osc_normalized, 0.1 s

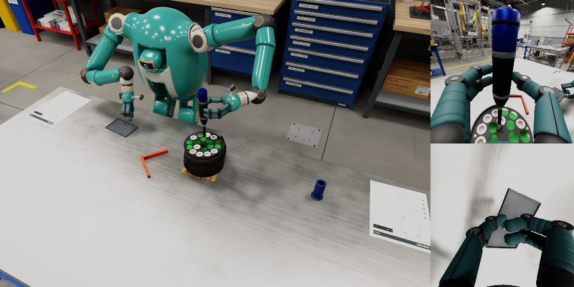R 327 -59 39, 31 10 -94, 90 30 33, 0, tips 0 0 145, 12 11 108, -12 11 109. L 441 440 313, 73 -68 -1, -68 -73 0, 28, tips 0 23 145, 12 -22 146, -12 -23 146. Base. Camera 1305 875 1007, -68 -31 -67, -41 91 -1

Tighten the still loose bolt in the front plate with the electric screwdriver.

[0.000, 0.000, 0.000, 0.000, 0.000, 0.000, 1.00, 0.000, 0.000, 0.000, 0.000, 0.000, 0.000, 0.000, 0.000, 0.000, -0.073, -0.114, -0.037, 0.003, 0.003, -0.116, 0.79, 0.000, 0.000, 0.000, 0.000, 0.000, 0.000, 0.000, 0.000, 0.000, 0.000, 0.000, 0.000]
